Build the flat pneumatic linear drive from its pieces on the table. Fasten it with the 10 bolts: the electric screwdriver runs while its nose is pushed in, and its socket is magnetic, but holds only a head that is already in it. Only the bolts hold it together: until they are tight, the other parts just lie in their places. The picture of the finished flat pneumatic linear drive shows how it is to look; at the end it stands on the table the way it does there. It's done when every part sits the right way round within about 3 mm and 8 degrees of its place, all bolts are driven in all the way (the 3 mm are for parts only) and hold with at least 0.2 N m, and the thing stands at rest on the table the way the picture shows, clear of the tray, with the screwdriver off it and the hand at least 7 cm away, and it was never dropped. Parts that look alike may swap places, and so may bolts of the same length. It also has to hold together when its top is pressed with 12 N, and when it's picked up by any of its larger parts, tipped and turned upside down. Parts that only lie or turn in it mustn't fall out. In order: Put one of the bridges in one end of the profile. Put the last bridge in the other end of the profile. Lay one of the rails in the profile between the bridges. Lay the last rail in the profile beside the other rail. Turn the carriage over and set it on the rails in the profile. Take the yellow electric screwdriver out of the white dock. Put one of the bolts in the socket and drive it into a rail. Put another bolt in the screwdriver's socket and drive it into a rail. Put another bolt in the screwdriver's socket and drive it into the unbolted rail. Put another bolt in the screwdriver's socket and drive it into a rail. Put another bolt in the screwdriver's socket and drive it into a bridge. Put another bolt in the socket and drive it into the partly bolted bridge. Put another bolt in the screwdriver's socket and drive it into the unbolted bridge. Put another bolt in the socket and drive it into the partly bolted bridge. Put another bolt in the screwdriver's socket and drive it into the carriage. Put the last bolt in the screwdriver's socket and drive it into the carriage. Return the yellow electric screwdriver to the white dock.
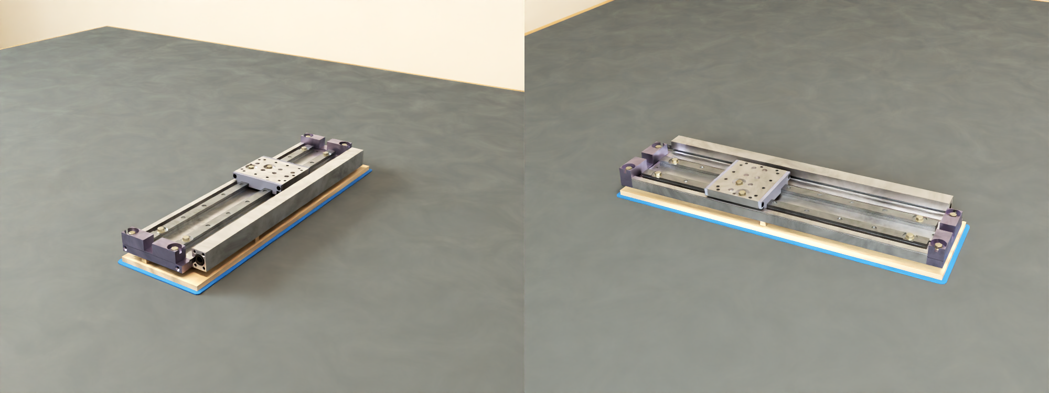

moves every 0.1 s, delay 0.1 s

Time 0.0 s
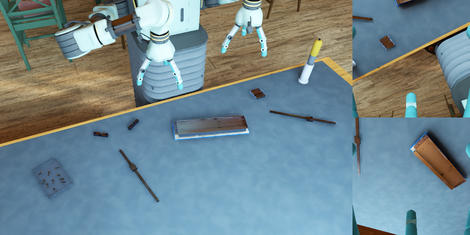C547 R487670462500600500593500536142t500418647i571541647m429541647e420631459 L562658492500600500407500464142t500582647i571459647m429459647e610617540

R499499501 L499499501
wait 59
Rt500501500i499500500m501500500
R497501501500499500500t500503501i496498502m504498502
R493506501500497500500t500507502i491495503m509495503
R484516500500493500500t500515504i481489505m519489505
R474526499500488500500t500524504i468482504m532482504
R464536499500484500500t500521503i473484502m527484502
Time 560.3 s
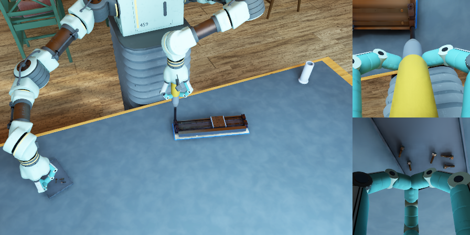C547 R383738395500600500597500476000t500493632i506502633m495503633e374668465 L500702472500600500419500441023t500523633i514488632m484494632e561620499

hold
hold
hold
hold
hold
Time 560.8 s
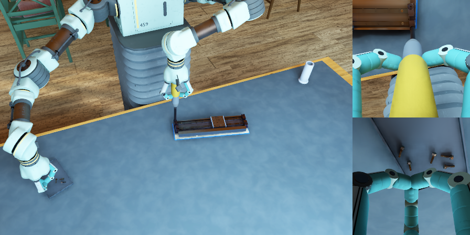C547 R383738395500600500597500476000t500493632i506502633m495503633e374668465 L500702472500600500419500441023t500523633i514488632m484494632e561620499

hold
hold
hold
hold
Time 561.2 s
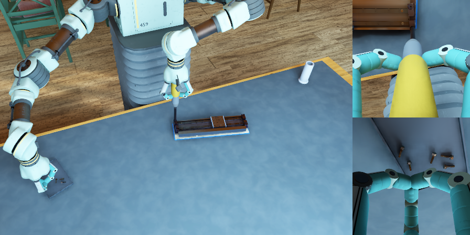C547 R383738395500600500597500476000t500493632i506502633m495503633e374668465 L500702472500600500419500441023t500523633i514488632m484494632e561620499

hold
hold
hold
hold
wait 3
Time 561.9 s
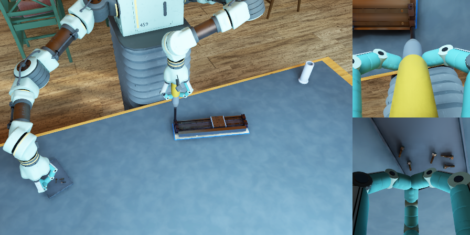C547 R383738395500600500597500476000t500493632i506502633m495503633e374668465 L500702472500600500419500441023t500523633i514488632m484494632e561620499

hold
hold
hold
hold
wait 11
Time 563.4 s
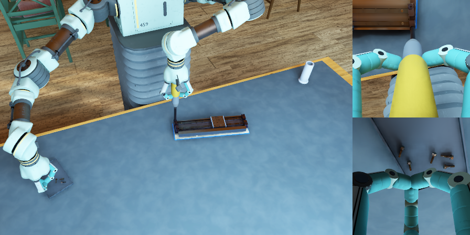C547 R383738395500600500597500476000t500493632i506502633m495503633e374668465 L500702472500600500419500441023t500523633i514488632m484494632e561620499

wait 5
Lm516509487
hold
hold
hold
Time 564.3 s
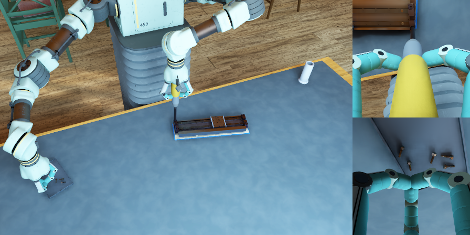C547 R383738395500600500597500476000t500493632i506502633m495503633e374668465 L500702472500600500419500441023t500523633i514488632m484494632e561620499

hold
hold
hold
hold
hold
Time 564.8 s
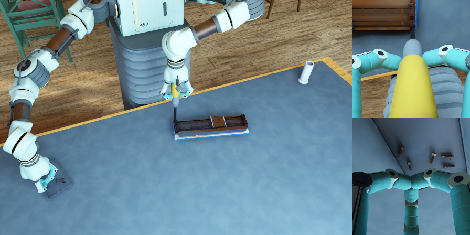C547 R383738395500600500597500476000t500493632i506502633m495503633e374668465 L500702472500600500419500441023t500523633i514488632m484494632e561620499

hold
hold
hold
hold
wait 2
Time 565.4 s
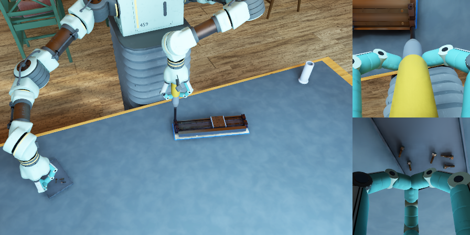C547 R383738395500600500597500476000t500493632i506502633m495503633e374668465 L500702472500600500419500441023t500523633i514488632m484494632e561620499

hold
hold
hold
hold
hold
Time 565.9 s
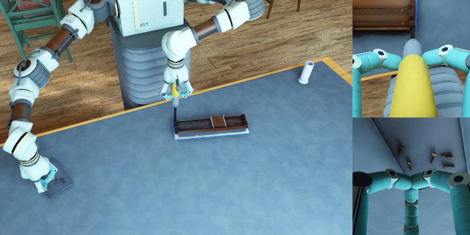C547 R383738395500600500597500476000t500493632i506502633m495503633e374668465 L500702472500600500419500441023t500523633i514488632m484494632e561620499

hold
hold
hold
hold
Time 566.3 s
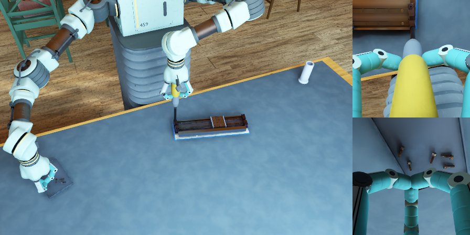C547 R383738395500600500597500476000t500493632i506502633m495503633e374668465 L500702472500600500419500441023t500523633i514488632m484494632e561620499

hold
hold
hold
hold
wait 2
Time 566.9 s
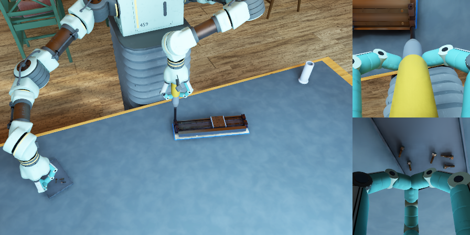C547 R383738395500600500597500476000t500493632i506502633m495503633e374668465 L500702472500600500419500441023t500523633i514488632m484494632e561620499

hold
hold
hold
hold
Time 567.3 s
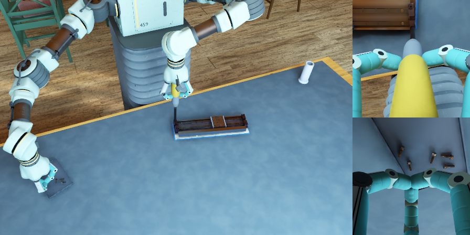C547 R383738395500600500597500476000t500493632i506502633m495503633e374668465 L500702472500600500419500441023t500523633i514488632m484494632e561620499

hold
hold
hold
hold
hold
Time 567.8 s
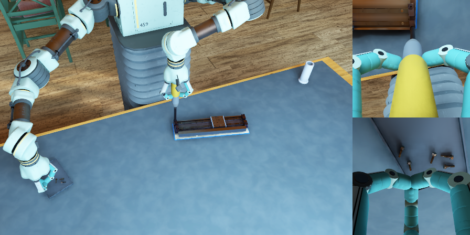C547 R383738395500600500597500476000t500493632i506502633m495503633e374668465 L500702472500600500419500441023t500523633i514488632m484494632e561620499

hold
hold
hold
hold
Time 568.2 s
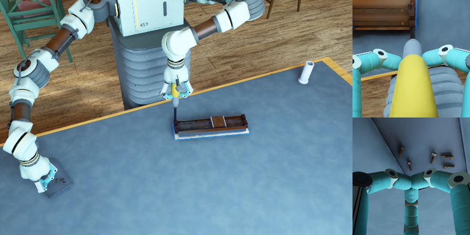C547 R383738395500600500597500476000t500493632i506502633m495503633e374668465 L500702472500600500419500441023t500523633i514488632m484494632e561620499

Lm517508487
hold
hold
hold
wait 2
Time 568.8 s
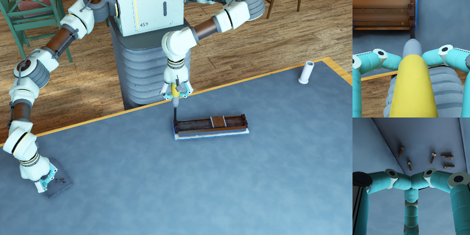C547 R383738395500600500597500476000t500493632i506502633m495503633e374668465 L500702472500600500419500441023t500523633i514488632m484494632e561620499

hold
hold
hold
hold
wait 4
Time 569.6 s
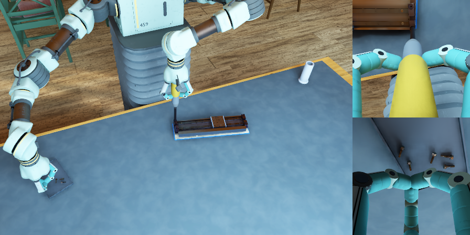C547 R383738395500600500597500476000t500493632i506502633m495503633e374668465 L500702472500600500419500441023t500523633i514488632m484494632e561620499

hold
hold
Rt500510492i484492487m515491487
Rt500503501i489495496m510494495
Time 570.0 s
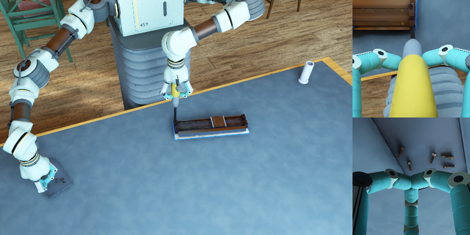C547 R383738395500600500597500476000t500493632i506502633m495503633e374668465 L500702472500600500419500441023t500523633i514488632m484494632e561620499

Rt500481514i514509514m485508514
Rt500449519i546528518m460523518
Rt500436511i560535510m444533511
Ri548528500m455527502
